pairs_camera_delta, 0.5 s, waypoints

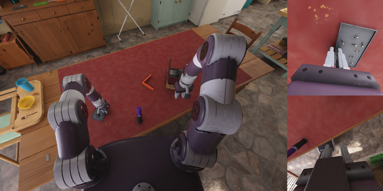R 230 1 790, 0 53 85, 99 -11 7, 34. L -302 122 980, 2 48 88, -98 -17 12, 13. Base. Camera 1672, 0 -54 -84

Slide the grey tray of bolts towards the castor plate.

R: position x=+0 y=+0 z=+0 rotation rx=+0.0 ry=+0.1 rz=+0.0 | L: position x=+0 y=+3 z=+3 rotation rx=-0.1 ry=+0.1 rz=+0.0 grip=-13 | base forward=+0 left=+0 turn_left=+0.0
